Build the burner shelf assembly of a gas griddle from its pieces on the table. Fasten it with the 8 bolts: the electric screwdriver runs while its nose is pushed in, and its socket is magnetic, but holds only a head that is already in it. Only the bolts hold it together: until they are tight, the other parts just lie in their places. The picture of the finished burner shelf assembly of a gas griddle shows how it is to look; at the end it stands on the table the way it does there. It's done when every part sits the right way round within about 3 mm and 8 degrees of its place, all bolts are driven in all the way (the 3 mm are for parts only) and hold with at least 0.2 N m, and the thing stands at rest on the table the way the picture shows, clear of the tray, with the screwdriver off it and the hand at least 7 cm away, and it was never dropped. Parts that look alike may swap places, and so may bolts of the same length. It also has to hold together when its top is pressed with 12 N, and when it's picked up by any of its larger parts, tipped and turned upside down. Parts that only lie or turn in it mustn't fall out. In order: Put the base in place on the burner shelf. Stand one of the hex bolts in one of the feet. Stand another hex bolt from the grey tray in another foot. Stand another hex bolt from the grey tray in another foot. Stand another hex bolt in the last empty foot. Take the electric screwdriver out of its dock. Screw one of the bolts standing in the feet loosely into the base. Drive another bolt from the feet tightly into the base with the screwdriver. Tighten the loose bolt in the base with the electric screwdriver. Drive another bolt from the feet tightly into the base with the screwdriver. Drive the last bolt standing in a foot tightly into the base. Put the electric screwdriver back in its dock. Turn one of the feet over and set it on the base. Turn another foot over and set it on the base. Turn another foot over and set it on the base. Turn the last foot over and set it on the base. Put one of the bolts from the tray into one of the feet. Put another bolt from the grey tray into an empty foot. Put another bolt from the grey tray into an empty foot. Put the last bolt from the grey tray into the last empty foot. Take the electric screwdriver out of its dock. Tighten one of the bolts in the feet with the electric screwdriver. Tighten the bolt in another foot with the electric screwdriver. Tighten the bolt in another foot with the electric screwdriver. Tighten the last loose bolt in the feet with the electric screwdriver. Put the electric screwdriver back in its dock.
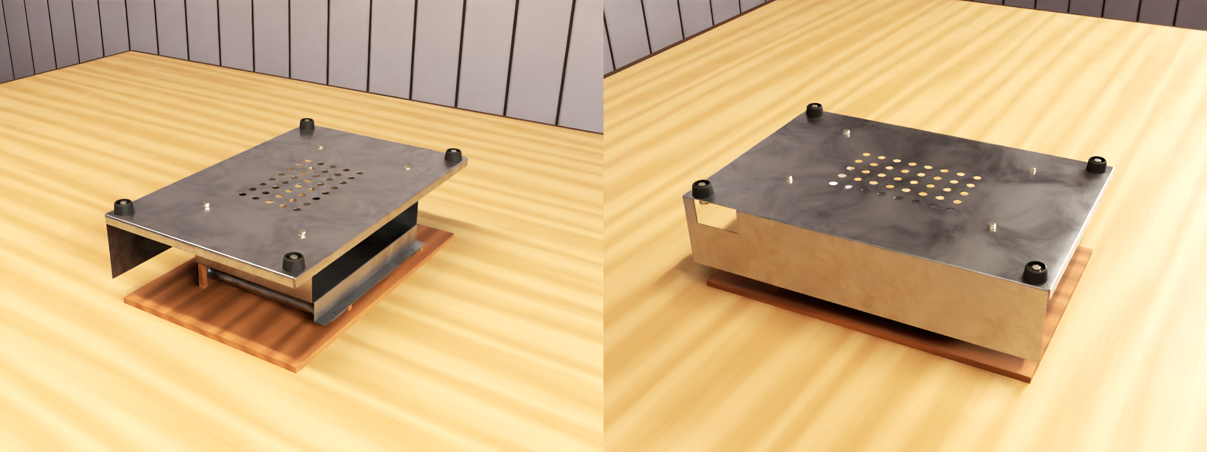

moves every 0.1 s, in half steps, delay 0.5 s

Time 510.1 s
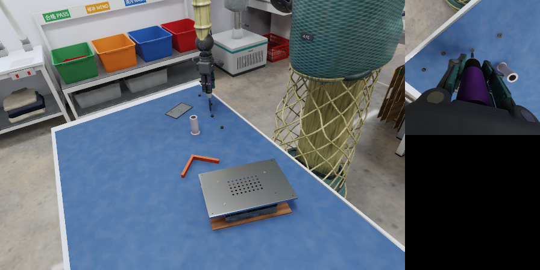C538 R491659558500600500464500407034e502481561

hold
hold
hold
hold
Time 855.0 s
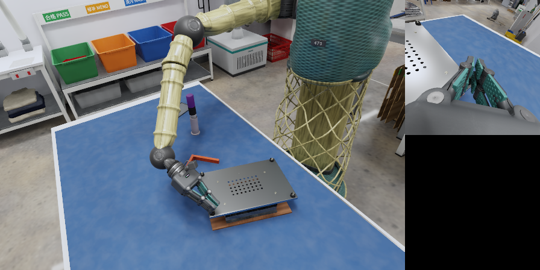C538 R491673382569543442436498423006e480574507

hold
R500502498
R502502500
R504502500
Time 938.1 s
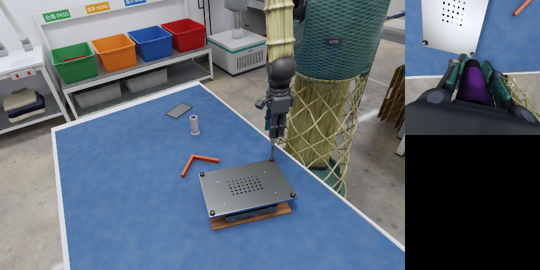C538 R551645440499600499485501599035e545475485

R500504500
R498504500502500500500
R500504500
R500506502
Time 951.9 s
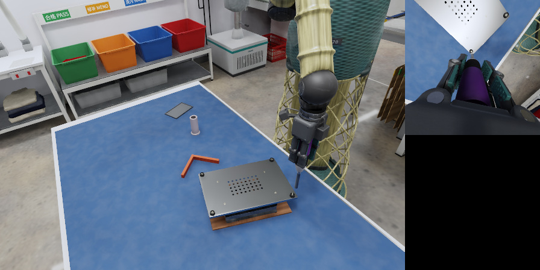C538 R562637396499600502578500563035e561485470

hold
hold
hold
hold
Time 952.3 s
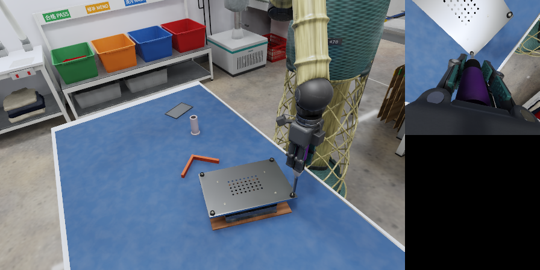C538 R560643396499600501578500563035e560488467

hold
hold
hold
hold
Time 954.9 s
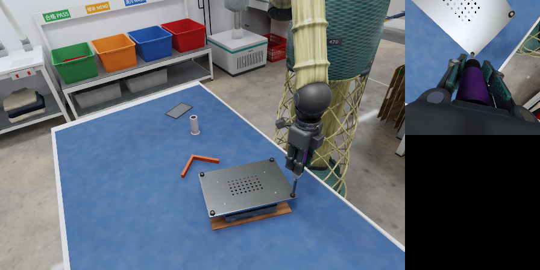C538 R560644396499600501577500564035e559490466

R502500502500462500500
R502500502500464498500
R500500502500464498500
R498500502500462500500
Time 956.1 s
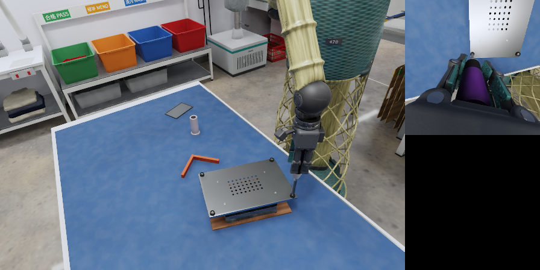C538 R560644396499600500507500600035e544492469

R500498502500462500500
R500498500500466500500
R500498498500478500500
hold
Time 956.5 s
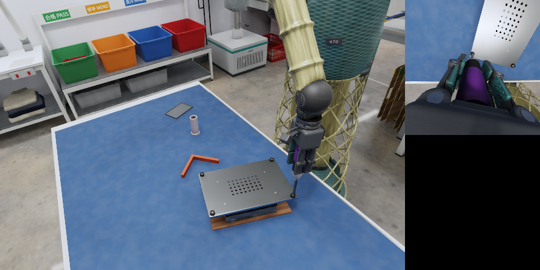C538 R560644396498600499478500598035e538494470

hold
hold
hold
hold
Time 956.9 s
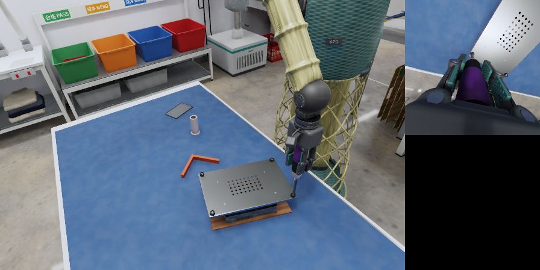C538 R560644396499600499452500588035e532496471

hold
R502500502
hold
hold
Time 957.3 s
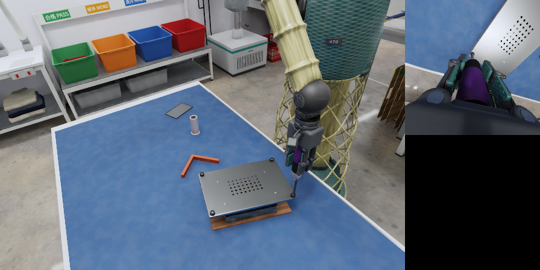C538 R560644396499600499449500586035e531497471

R500500502
R498500500
R500500498
hold
R504500498
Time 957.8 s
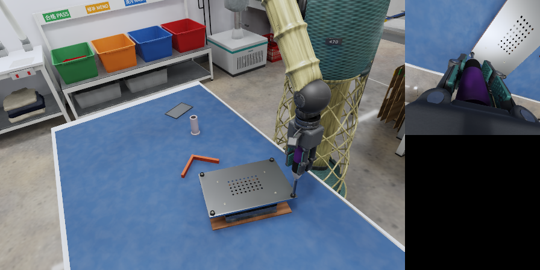C538 R560644396499600499449501586035e532497471

R504500502
R504500504500500500500
R500500504
R496500504
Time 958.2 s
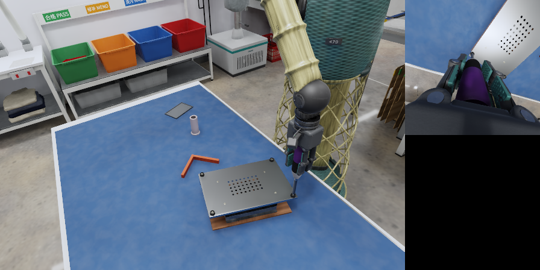C538 R560644396499600499449500586035e531497471

R496500502
R498500498
R500500496
R502500496
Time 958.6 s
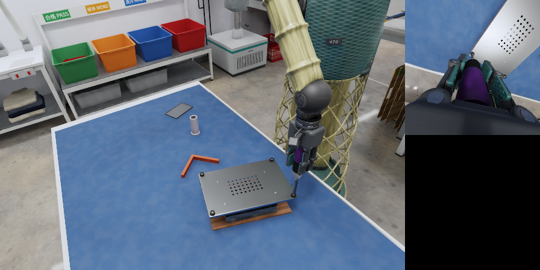C538 R561644396499600499449500586035e532497471

hold
R502498502
hold
hold
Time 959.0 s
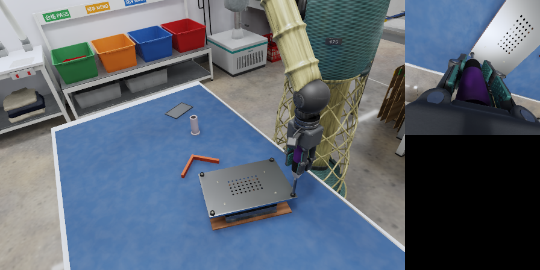C538 R560644396499600500449500586035e531497471

hold
hold
Re512496497
hold
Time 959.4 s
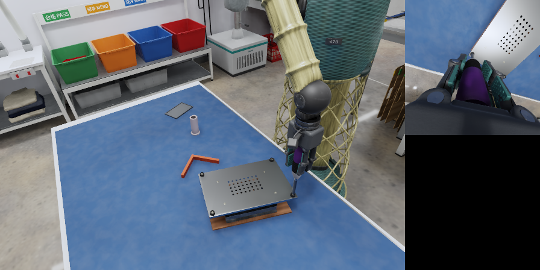C538 R560645396499600499449500586035e531497471

R502500500
R502502500
R500504500
R500506500
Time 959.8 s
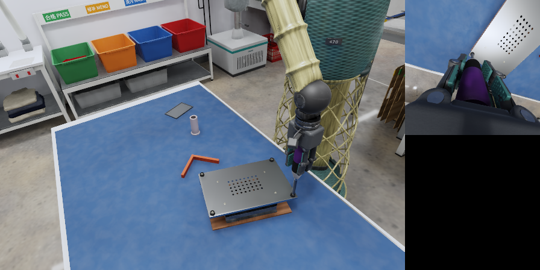C538 R560645396499600500449500586035e532497471

R502506500
R502506500
hold
R500506500
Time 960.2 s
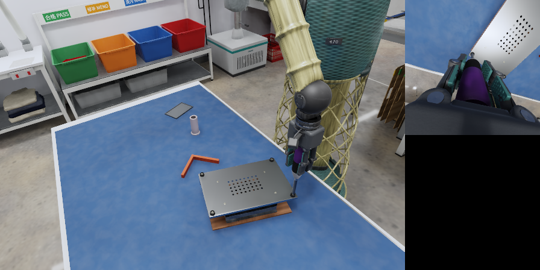C538 R560645396499600500449500586035e534496470

hold
R500508500
hold
hold
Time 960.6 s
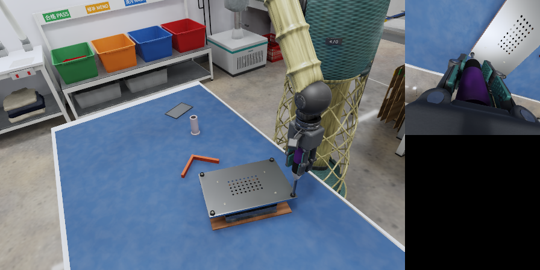C538 R560645396499600500449500586035e534497470

hold
R502506500
R502508500
hold
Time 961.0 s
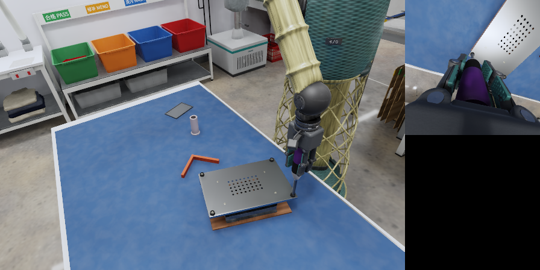C538 R560646396499600500449500586035e533497470

hold
hold
hold
R500508500
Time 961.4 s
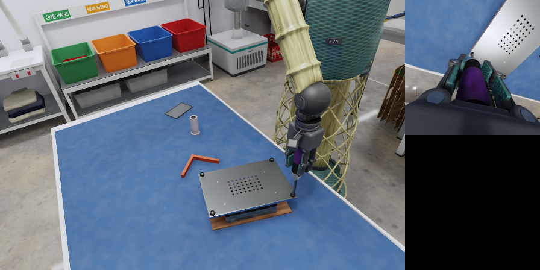C538 R560646396499600500449500586035e534497470

hold
hold
hold
hold
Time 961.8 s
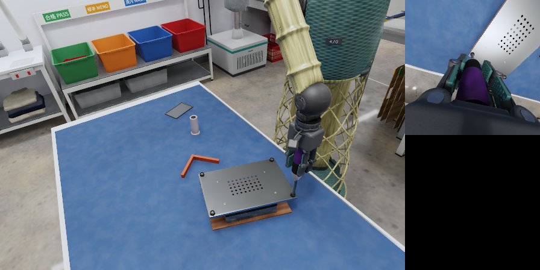C538 R560646396499600500449499586035e534497470

hold
R502508500
hold
hold
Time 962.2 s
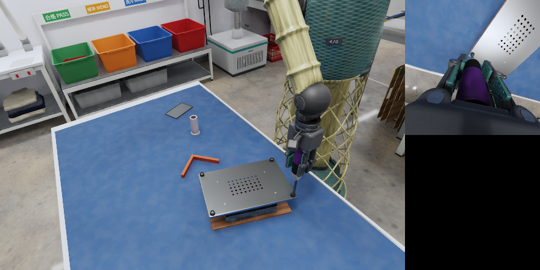C538 R560646396499600500449500586035e534497469

hold
hold
hold
R500508500
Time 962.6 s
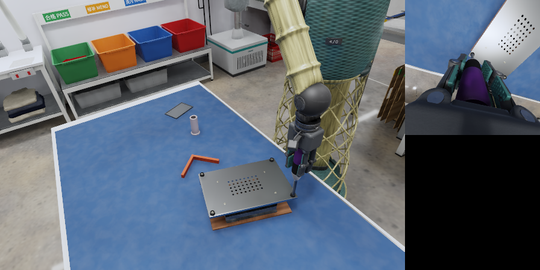C538 R560646396499600500449499586035e534497469

hold
hold
hold
hold
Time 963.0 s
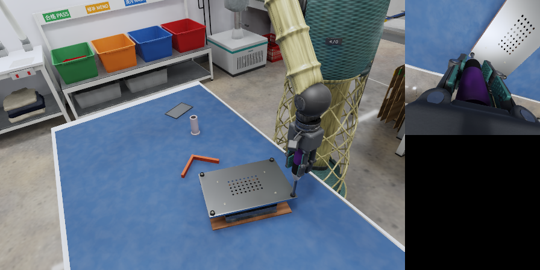C538 R560646396499600500449499586035e534497469

hold
hold
hold
R502508500
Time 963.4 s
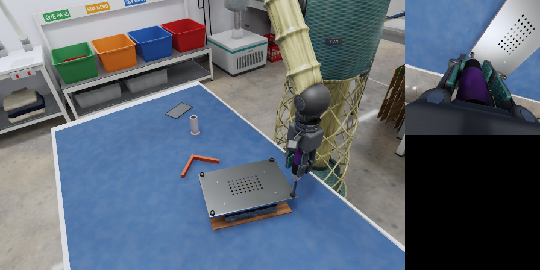C538 R560647396499600500449500586035e534498469

hold
hold
hold
hold
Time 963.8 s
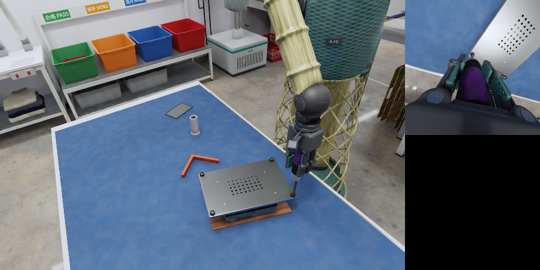C538 R560647396499600500449500586035e534498469

R500508500
hold
hold
hold
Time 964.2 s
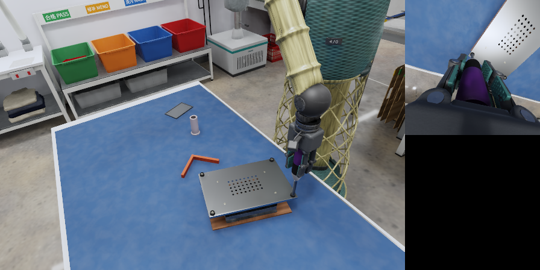C538 R560647396498600500449499586035e534498469

hold
hold
hold
Re512500495
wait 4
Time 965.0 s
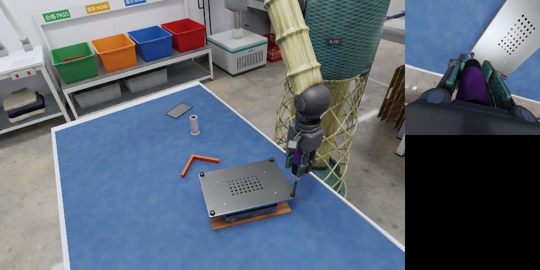C538 R560647396499600500449500586035e534498469

hold
hold
hold
hold
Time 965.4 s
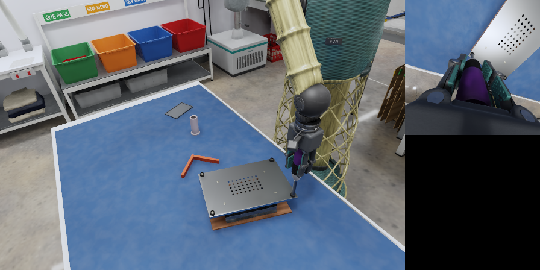C538 R560647396499600500449500586035e536497469

hold
hold
hold
hold
hold
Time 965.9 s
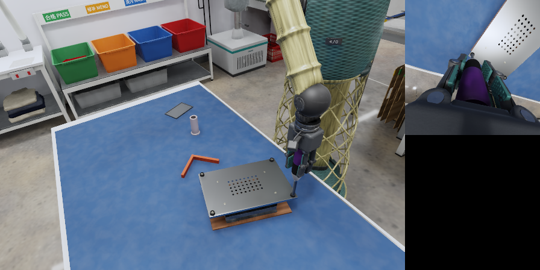C538 R560647396499600500449500586035e536497469

hold
hold
hold
hold
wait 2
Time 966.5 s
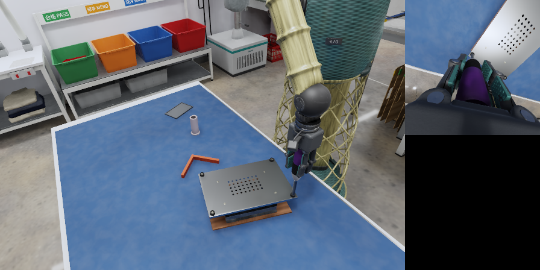C538 R560647396499600500449500586035e536497469

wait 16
R500506500
R502500500
R502498500
R502498500
R500498500
R500498500
R500498500
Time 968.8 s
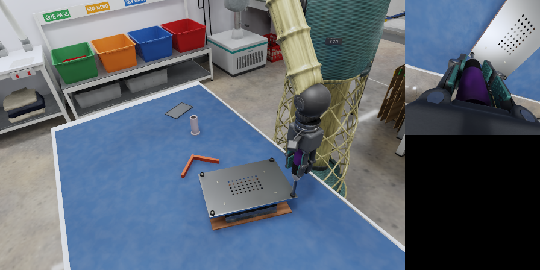C538 R560647396499600500449500586035e535497469

R502496500
R502494498
hold
R502490500
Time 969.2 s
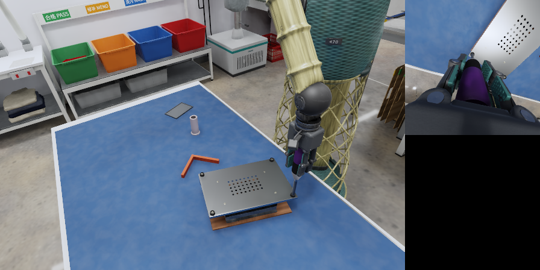C538 R560646396499600500449500586035e536496469

R500488502
R502484502
R500484502
R497480506
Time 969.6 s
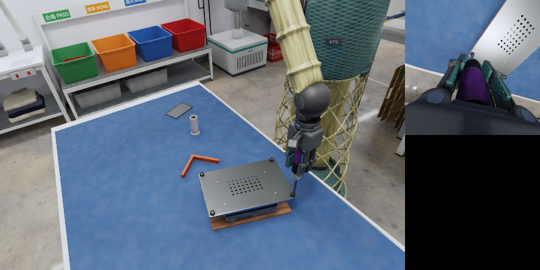C538 R560646396499600500449499586035e535496469

R489474515500502500500
R475474537500510500500
R458482560500524500500
R447488576500544500500
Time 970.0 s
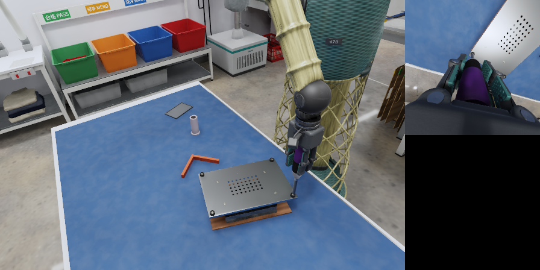C538 R560644396499600499449500586035e535495470

R442492582500566500500
R445492578500580500500
R455494571500586500500
R458494562500588500500
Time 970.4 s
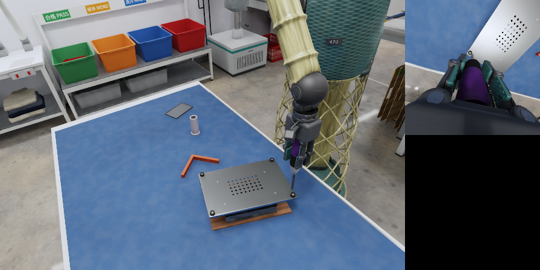C538 R558640400499600499452500588035e533491475

R459494558500590500500
R461494558500590500500
R461494558500590500500
R461494558500588500500
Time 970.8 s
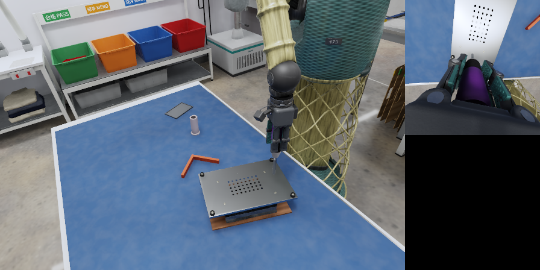C538 R546638417499600498496502600035e535481484

R461494556500588500500
R463496556500590500500
R463496556500590500500
R463496558500590500500
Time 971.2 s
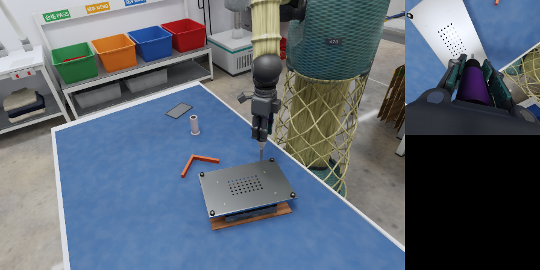C538 R535638432499600498567502574035e544473488

R465496556500588500500
R463494556500590500500
R463494556500588500500
R463494554500590500500e512496501
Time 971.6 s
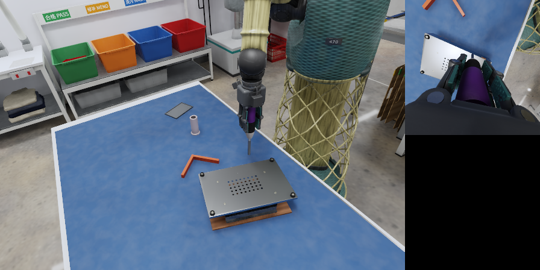C538 R528637443498600498597502524035e547470490

R465494554500590498500
R463494552500588500500
R461496554500588500500
R461494556500590500500e507504493
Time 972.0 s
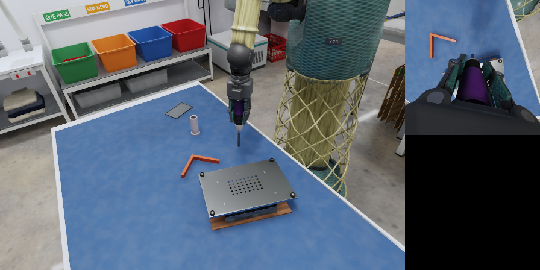C538 R520637455498600499590501456035e550468492

R463494554500588500500
R463494552500588500500
R463494552500588500500
R461494554500588500500
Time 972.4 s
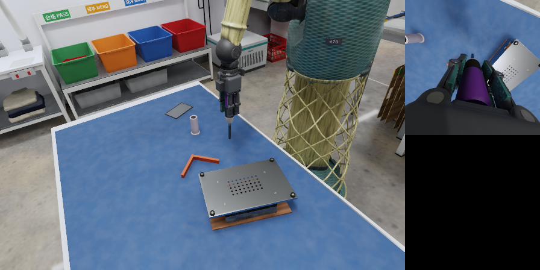C538 R511636468499600500534500406035e550467493

R459494554500588500500e504516480
R459496554500590498500
R459496554500590498500
R459496556500588500500e499526472
